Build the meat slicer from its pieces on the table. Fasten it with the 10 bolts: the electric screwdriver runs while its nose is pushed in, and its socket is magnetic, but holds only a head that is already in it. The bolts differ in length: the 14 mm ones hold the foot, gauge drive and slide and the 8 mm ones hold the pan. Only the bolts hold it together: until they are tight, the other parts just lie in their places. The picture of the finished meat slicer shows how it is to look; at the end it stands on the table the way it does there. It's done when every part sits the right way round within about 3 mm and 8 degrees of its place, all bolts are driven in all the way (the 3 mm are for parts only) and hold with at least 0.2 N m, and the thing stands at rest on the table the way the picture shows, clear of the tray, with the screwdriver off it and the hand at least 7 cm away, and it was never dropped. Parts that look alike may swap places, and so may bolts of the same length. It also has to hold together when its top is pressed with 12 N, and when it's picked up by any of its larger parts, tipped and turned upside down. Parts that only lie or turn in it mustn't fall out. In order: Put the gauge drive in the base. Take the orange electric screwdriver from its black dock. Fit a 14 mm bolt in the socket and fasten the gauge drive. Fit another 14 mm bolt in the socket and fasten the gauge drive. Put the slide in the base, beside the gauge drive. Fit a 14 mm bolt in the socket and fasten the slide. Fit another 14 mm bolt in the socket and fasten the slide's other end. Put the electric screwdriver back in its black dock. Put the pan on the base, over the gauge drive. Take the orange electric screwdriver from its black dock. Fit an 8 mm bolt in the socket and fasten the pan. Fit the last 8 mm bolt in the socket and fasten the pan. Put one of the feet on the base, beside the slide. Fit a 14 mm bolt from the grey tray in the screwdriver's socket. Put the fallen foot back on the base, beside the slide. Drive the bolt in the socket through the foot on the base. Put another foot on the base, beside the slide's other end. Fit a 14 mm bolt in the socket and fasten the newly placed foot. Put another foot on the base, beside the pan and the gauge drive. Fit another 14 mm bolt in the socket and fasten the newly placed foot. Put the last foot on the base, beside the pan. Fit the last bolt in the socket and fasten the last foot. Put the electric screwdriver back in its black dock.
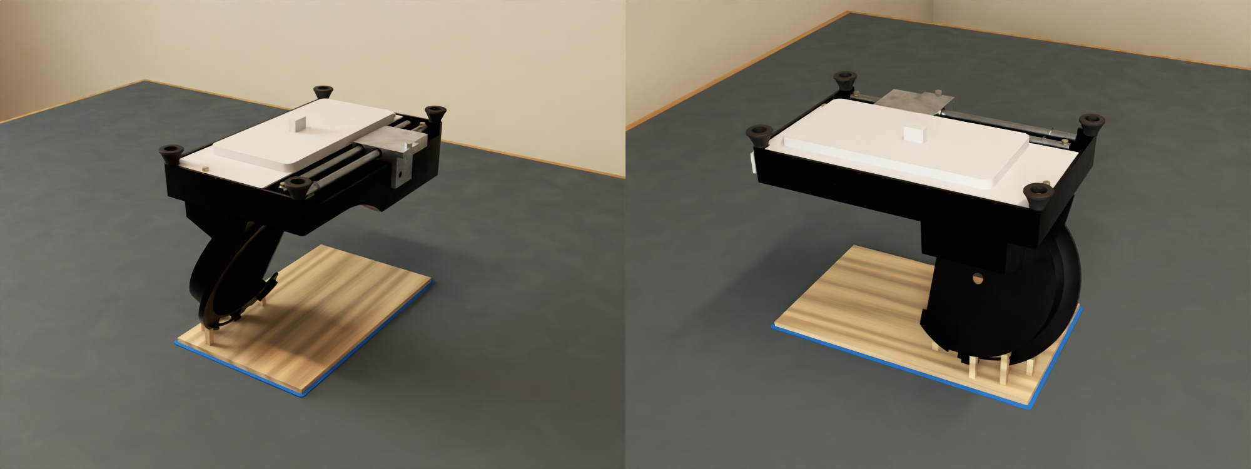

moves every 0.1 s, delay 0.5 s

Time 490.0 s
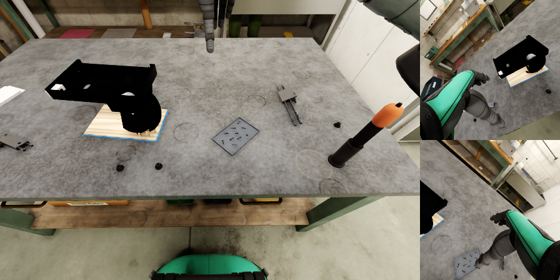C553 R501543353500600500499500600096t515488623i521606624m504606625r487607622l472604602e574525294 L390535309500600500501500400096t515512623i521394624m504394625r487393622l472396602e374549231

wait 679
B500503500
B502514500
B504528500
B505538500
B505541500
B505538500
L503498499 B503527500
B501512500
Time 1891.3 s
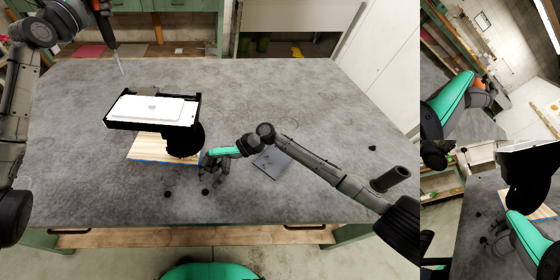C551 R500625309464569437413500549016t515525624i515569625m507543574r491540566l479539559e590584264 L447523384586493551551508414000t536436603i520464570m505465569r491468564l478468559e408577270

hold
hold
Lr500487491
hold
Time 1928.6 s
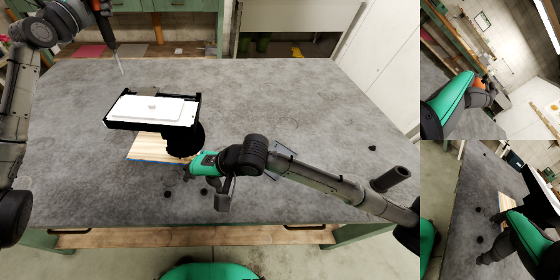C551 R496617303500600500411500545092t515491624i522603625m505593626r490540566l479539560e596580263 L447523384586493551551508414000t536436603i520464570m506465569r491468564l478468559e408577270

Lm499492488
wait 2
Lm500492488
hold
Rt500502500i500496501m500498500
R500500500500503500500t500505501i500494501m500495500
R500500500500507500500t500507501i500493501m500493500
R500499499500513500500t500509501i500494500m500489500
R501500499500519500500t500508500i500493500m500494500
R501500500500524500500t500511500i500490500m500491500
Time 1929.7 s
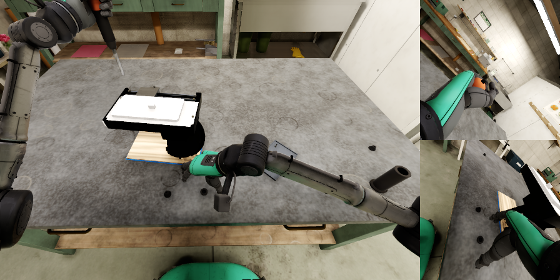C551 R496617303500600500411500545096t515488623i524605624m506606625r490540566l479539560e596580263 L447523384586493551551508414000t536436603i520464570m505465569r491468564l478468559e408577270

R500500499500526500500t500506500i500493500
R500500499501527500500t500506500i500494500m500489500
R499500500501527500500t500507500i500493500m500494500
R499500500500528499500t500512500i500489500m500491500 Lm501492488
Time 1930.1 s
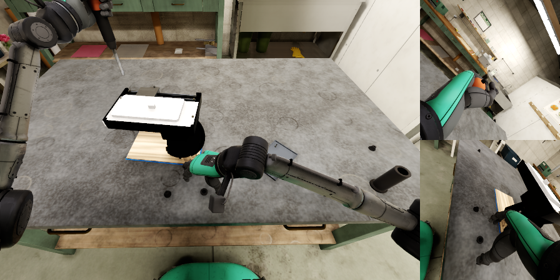C551 R496617303500600500416500554087t515495624i524597625m506598625r490540566l479539560e595582262 L447523384586493551551508414000t536436603i520464570m505465569r491468564l478468559e408577270

R500500499500528499500t500511500i500494500
R500500499500526499500t500510500i500495500m500490500
R500500500500523499500t500503500i500495500m500495500e479509500 Lm500492488
R500500500500518499500t500502500m500495500
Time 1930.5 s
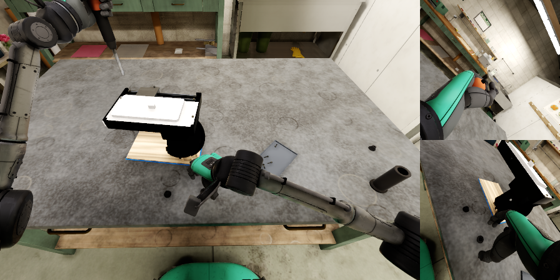C551 R496617303499600500442500581068t515505624i524588625m506588625r490540566l479539560e590587258 L447523384586493551551508414000t536436603i520464570m505465569r491468564l478468559e408577270

R500500500500512500500t500503500i500495500m500496500 Ll500490490
R500500499500507500500t500499500i500499500m500499500
Rt500507499i500496499m500497499r500500499l500500499
Rt501515497i499493499m500493498r500500497l500500497
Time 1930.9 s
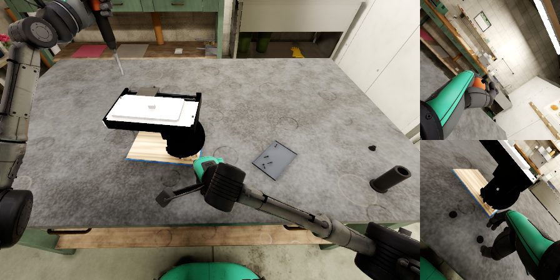C551 R496617304500600500479500598046t515518624i524578625m506578625r490540566l479539560e580594256 L447523384586493551551508414000t536436603i520464570m506465569r491468564l478468559e408577270

Rt501517497i499492499m500492498l501500497
Rt500496501i500502501m500501501r500500501l500500501 Lr501487491
Rm500505502l500500502
hold
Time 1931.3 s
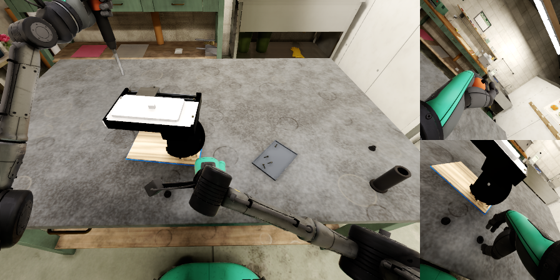C551 R496617304499600500499500600037t515520624i524573625m506572625r490540566l479539560e575596256 L447523384586493551551508414000t536436603i520464570m506465569r491468564l478468559e408577270

Rr500500501l500500501
hold
Ll499490490
Lr500487490
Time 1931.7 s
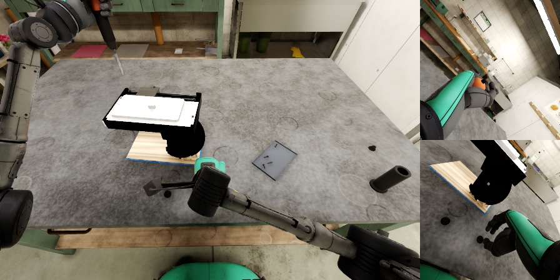C551 R496617304500600500499500600019t516533622i523567625m506567624r490540564l479539557e575596256 L447523384586493551551508414000t536436603i520464570m506465569r491468564l478468559e408577270

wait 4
Lm499492488
Lr499487491
hold
Lm500492488
hold
hold
hold
R500503500 Ll500490489
R500507500
R501513500
R501519500
R500519499 Lr500487491
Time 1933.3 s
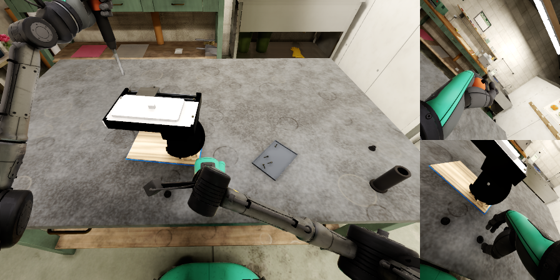C551 R496617304500600500499500600034t515522624i523571626m506571625r490540566l478539560e575596256 L447523384586493551551508414000t536436603i520464570m505465569r491468564l478468559e408577270

R500515499
R500510499
R500506499
hold
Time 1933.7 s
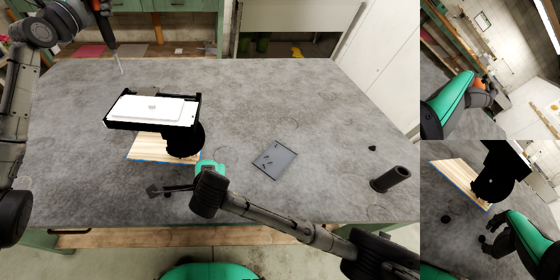C551 R496622304500600500499500600034t515522624i523571626m506571625r490540566l478539560e575596255 L447523384586493551551508414000t536436603i520464570m505465569r491468564l478468559e408577270

R500500500 Lm501492488
Rt500502500i500498500m500499500
Rt500501500i500499500
Rt500503500i500499500r500500499l501500499
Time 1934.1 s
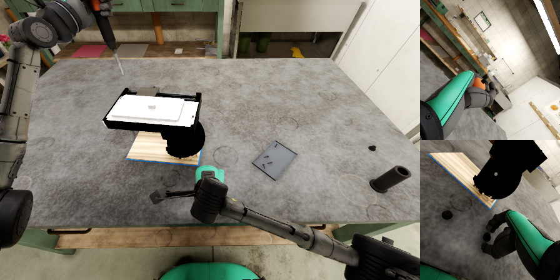C551 R496628304500600500499500600034t515522624i523571626m506571625r490540566l478539560e576597252 L447523384586493551551508414000t536436603i520464570m505465569r491468564l478468559e408577270

Ri500499500m500499500r500500498 Lm500492488
Rl500500498
Rt500501500i500499500m500498500
Rt500501500i500499500
Rt500502500i500499500r500501499
Ri500499500m500499500 Ll500490490
Ri500498500
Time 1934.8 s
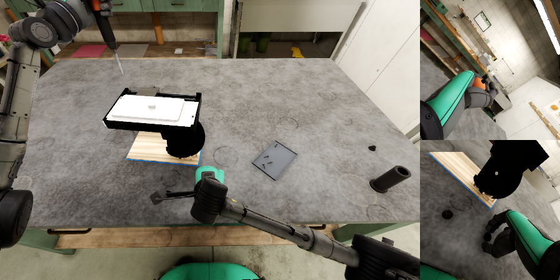C551 R496628304500600500499500600029t515525624i523570626m506570625r490540565l479539559e576597252 L447523384586493551551508414000t536436603i520464570m506465569r491468564l478468559e408577270

Rt500501500m500499500
Rt500501500m500499500
Rt500502500i500499500m500498500
hold
Ri500499500
Rt500501500i500498500m500499500
Rt500501500
Rt500502500m500499500 Lm499492488
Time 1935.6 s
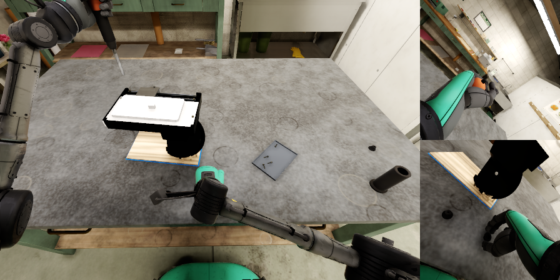C551 R496628304500600500499500600024t516528624i523567625m506567625r490541563l478539557e576597252 L447523384586493551551508414000t536436603i520464570m506465569r491468564l478468559e408577270

Rm500499500
Ri500499500m500498500
Rt499502500 Lm500492488
Ri500498499
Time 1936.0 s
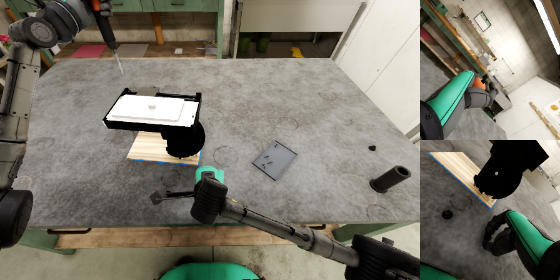C551 R496628304500600500499500600021t516529624i523565626m506566625r490541563l478539557e576597252 L447523384586493551551508414000t536436603i520464570m506465569r491468564l478468559e408577270

hold
Rt500503499i500498500m500498499
Rt501503499i500499500
hold
hold
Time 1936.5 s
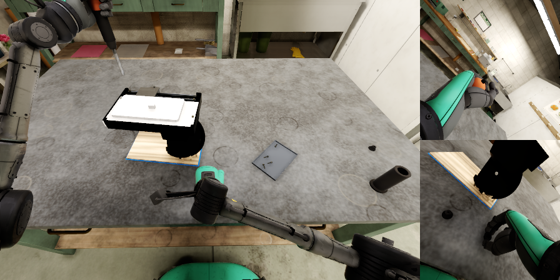C551 R496628304500600500499500600018t515531625i523564626m506564626r490541563l478539557e576597252 L447523384586493551551508414000t536436603i520464570m505465569r491468564l478468559e408577270

hold
hold
hold
Lr501487492
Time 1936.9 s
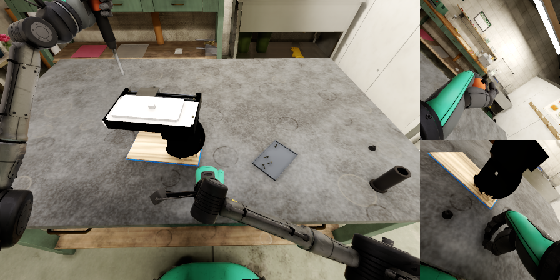C551 R496628304500600500499500600017t515531624i524563625m506564625r490541563l478539557e576597252 L447523384586493551551508414000t536436603i520464570m505465569r491468564l478468559e408577270

hold
Lm501492488
Lr500487491
hold
R500497499
R500494499 Lm500492488l499490490
R500488499
R500483500
R500482500e498497508
R500485500
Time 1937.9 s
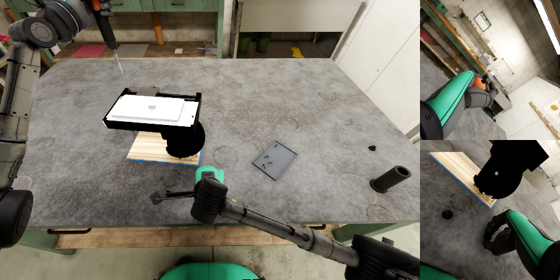C551 R496628304500600500499500600017t516531624i524563625m506564625r490541563l478539557e576597252 L447523384586493551551508414000t536436603i520464570m506465570r491468564l478468559e408577270

R500491500
hold
Ll500490490
hold
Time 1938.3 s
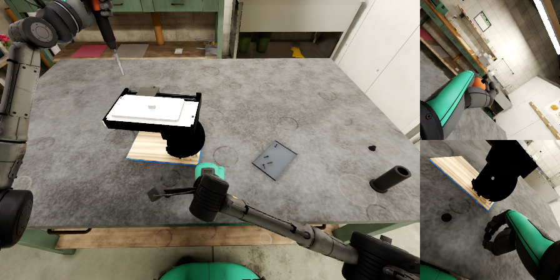C551 R496623304500600500499500600017t516531624i524563625m506564625r490541563l478539557e576597253 L447523384586493551551508414000t536436603i520464570m506465570r491468564l478468560e408577270

Lm499492488r499487491
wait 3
Ll501491490
Lm500492488
hold
Rm500499500
Ll500492490
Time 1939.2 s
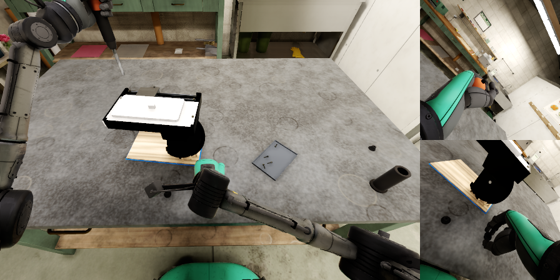C551 R496619304500600500499500600017t516531624i524563625m506564625r490541563l478539557e575596255 L447523384586493551551508414000t536436603i520464570m505465570r491468564l478468560e408577270

hold
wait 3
Lm501492488
hold
hold
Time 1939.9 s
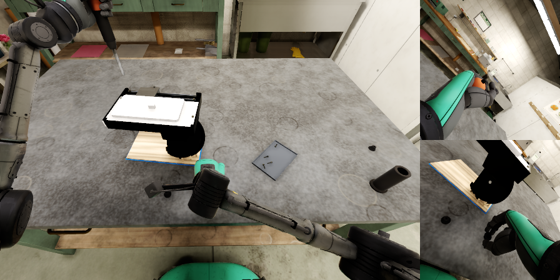C551 R496619304500600500499500600018t516531624i524564625m506564625r490541563l478539557e575596255 L447523384586493551551508414000t536436603i520464570m506465570r491468564l478468559e408577270

R500498499500499500500
R501491499500496500500 Lr500487491
R501482500501493500500
R501470500500489500500 Lm500492488
R500461499500485500500
R500455500500483501500
R500453500500482501500e501486521
R500452500500482500500
R499452500500482500500
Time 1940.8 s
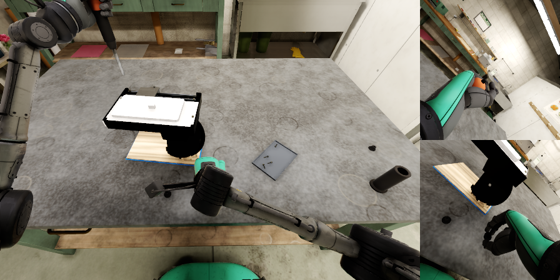C551 R496616304500600500494500600018t516531624i524564625m506564625r490541563l478539557e576595256 L447523384586493551551508414000t536436603i520464570m506465570r491468564l478468559e408577270

R499452500499482501500
R499455503499483501500e498477527
R499463511500486501500e507468529
R499473521500490500500e510468524 Li501491484e498498499
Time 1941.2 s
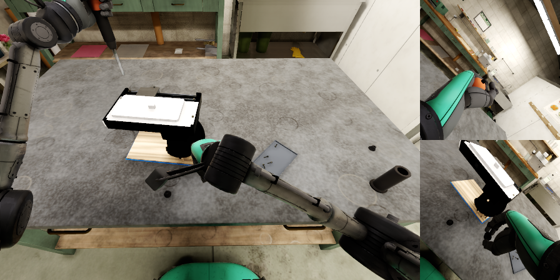C551 R496597304499600500470499595018t516531624i524564625m506564625r490541563l478539557e577591264 L447523384586493551551508414000t536436603i520464570m506465570r491468564l478468559e408577270

R500484532500495501500
R498492541 Lm499492488
R498497545
R498499548500501501500
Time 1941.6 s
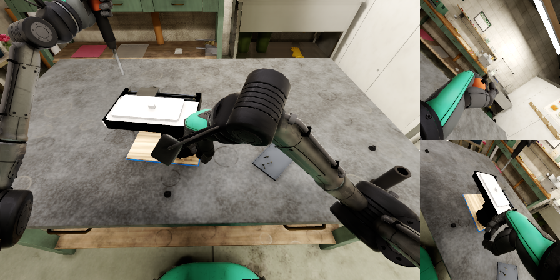C551 R496577304498600500446499584017t516531624i524564625m506564625r490541563l478539557e575583274 L447523384586492551551508414000t536436603i520464570m506465570r491468564l478468559e408577270

R498500550
R498500549501502501500
R499501547 Li502491485m500492488
R498502546
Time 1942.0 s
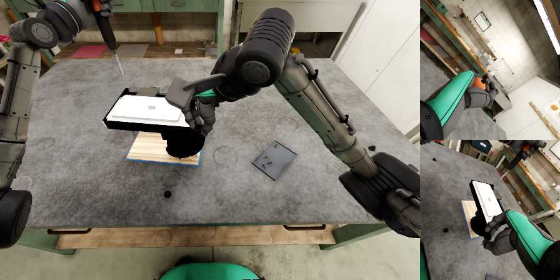C551 R495569317498600499438499578017t516531624i524564625m506564625r490541563l478539557e576573282 L447523385586493551551508414000t536436603i519464570m505465569r491468564l478468559e408577270

R498502546501502500500
R499504543501503501500
R499510535502504501500
R500515524502504500500
